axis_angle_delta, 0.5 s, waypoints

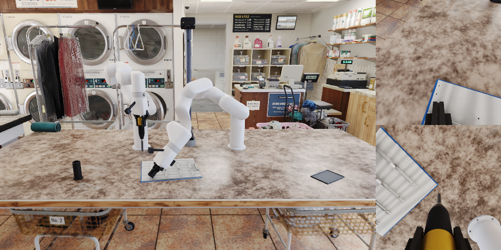R 295 -279 247, 0 2 -100, -57 -82 -1, 35. L 526 -186 40, 32 -63 -70, -89 -45 -1, 0. Camera 1715 -6 627, -96 0 -27, 0 100 0

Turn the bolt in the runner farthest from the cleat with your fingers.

right position: 0.0 0.0 0.1; gripper: 0.0
left position: 0.2 0.1 -0.4; rotation: 0.01 0.01 -1.00 20.8
